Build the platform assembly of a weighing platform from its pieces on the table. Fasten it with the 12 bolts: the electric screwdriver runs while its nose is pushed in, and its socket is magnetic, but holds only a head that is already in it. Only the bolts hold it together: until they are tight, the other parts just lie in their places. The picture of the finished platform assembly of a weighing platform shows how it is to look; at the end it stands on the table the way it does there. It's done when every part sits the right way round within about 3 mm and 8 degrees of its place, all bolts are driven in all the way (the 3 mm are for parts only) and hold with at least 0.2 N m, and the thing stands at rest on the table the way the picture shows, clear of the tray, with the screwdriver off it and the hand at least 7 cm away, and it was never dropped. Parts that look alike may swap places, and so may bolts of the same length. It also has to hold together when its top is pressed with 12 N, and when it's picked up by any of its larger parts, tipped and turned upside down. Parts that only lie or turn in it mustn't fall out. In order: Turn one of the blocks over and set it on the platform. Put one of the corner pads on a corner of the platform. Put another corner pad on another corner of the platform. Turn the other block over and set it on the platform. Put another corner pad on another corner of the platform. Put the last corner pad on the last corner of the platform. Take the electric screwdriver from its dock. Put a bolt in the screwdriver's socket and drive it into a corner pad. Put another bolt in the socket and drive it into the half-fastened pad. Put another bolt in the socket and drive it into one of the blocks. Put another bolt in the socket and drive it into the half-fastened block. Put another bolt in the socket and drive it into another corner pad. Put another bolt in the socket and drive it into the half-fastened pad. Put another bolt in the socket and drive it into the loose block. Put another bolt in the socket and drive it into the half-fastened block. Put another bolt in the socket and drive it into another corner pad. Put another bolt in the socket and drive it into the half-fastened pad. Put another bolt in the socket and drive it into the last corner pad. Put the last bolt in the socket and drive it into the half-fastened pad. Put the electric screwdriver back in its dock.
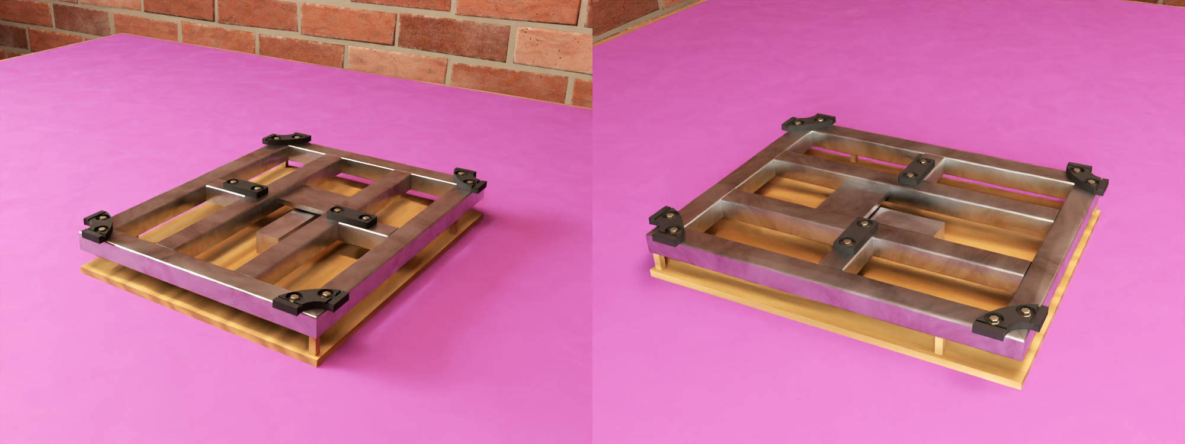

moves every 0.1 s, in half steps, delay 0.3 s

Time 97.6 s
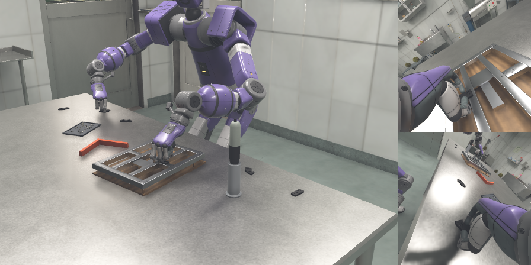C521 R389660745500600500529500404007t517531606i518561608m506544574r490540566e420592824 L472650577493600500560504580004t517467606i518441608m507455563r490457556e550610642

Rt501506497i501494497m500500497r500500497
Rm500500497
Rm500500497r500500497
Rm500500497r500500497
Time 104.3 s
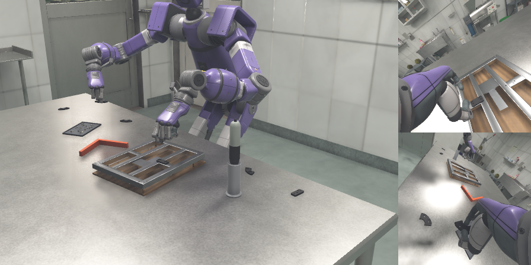C521 R396636702501600500524500403005t517532607i518559608m506545563r490543556e404601795 L477630578494600499561505579016t517475606i517431607m507457574r490460566e556603638

R517496404500504500500 L596498521502508496500
R517496402 L596498523502508496500e583462541
R517496402498504500500 L590498523502506496500
R517496402498504502500 L584500521502506496500
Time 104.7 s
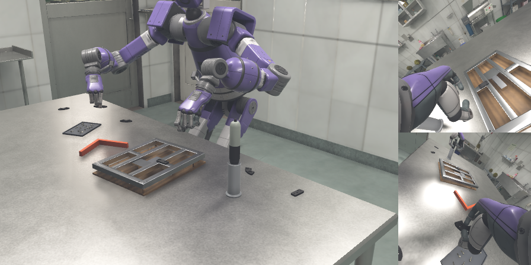C521 R400635681501600500522500403005t517532607i518559608m506545563r490543556e403607773 L496624583496600500564503577016t517475606i517431607m507457574r490460566e574595642

R517494400498504502500 L578500517
R517494402498504500500 L568502513502502498500
R517496406498504500500 L556502511500502498500
R515496414 L536502508
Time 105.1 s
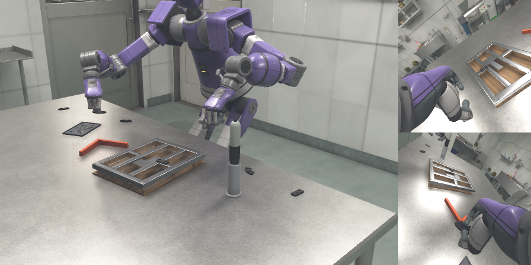C521 R403634659501600500519500402005t517532607i518559608m506545563r490543556e405607752 L516623588498600500568501573016t517475606i517431607m507457574r490460566e589591652

R515496424e521468432 L514502504502500498500
R511498434498502500500
R507500446 L500500500
R504500466
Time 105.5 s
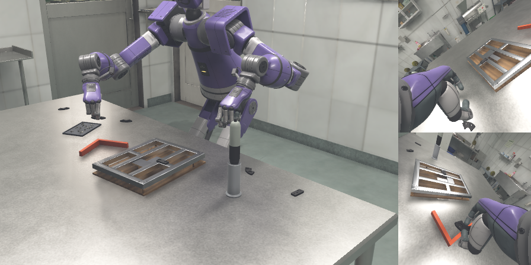C521 R407633641501600500517500402005t517532607i518559608m506545563r490543556e411603732 L527624590499600500569501572016t517475606i517431607m507457574r490460566e593597660

hold
R500502498
hold
R500500500
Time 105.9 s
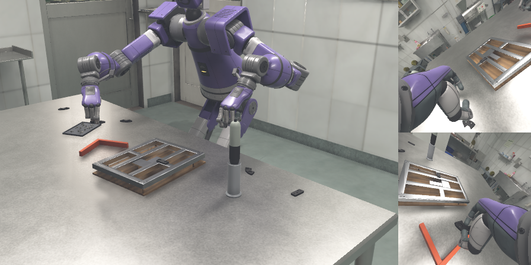C521 R409632627501600500517500401005t517532607i518559608m506545563r490543556e415597722 L528624590500600501569500572016t517475606i517431607m507457574r490460566e593597660

hold
B500502500
B501505500
B502508500
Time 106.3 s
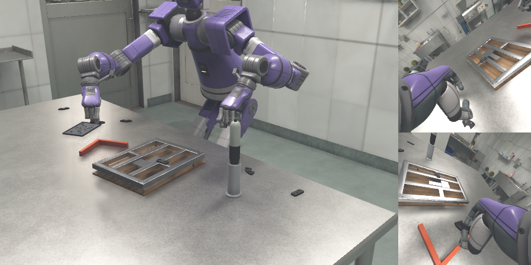C521 R409633626501600500517500401005t517532607i518559608m506545563r490543556e415597722 L528624590500600501569500572016t517475606i517431607m507457574r490460566e593597660

B503512500
B504515500
B505519500
R500502498502500500500 B506522500
